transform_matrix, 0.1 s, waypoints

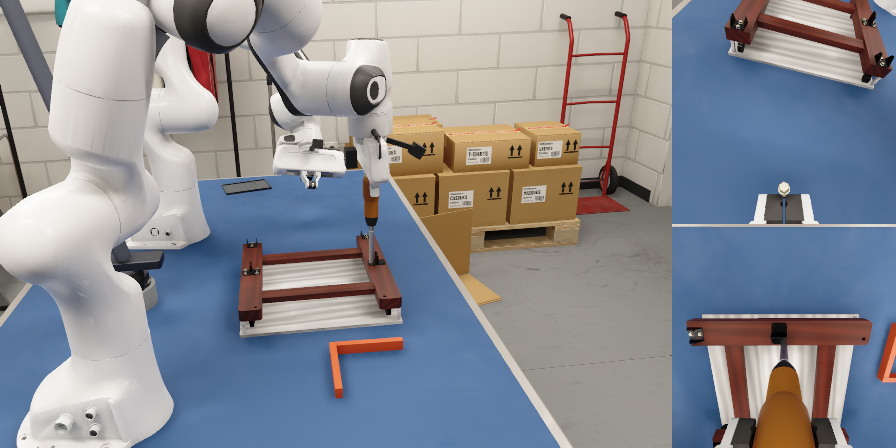R 510 -19 233, 2 -1 -100, 0 -100 1, 35. L 413 382 112, 0 -78 -63, -97 -14 17, 2. Camera 319 -1138 618, 9 92 -38, 99 -11 -3
right matrix: 1.000 -0.001 0.023 0.510 -0.001 -1.000 -0.012 -0.019 0.023 0.012 -1.000 0.233; gripper: 0.035
left matrix: 0.225 -0.974 -0.001 0.413 -0.614 -0.141 -0.777 0.382 0.757 0.175 -0.630 0.112; gripper: 0.002

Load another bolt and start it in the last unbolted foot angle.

right matrix: 1.000 -0.001 0.029 0.510 -0.001 -1.000 0.002 -0.019 0.029 -0.002 -1.000 0.231; gripper: 0.000
left matrix: 0.098 -0.995 -0.003 0.405 -0.418 -0.039 -0.907 0.268 0.903 0.090 -0.420 0.129; gripper: 0.000
